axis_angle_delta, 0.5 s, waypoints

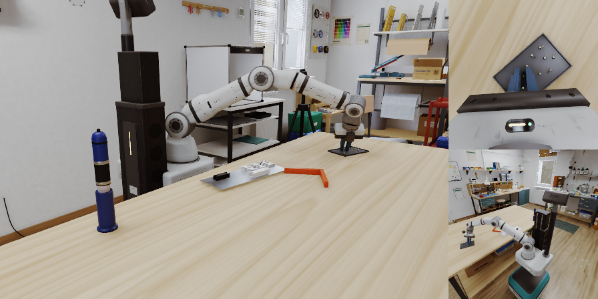R 461 -580 779, 42 27 -87, 54 -84 0, 11. Base. Camera -979 -1077 1147, 75 61 -25, 63 -78 0

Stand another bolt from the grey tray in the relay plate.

position: -0.1 -0.1 0.0; rotation: 0.13 0.10 -0.99 0.1; gripper: 0.0
base: 0.0 0.0 0.0
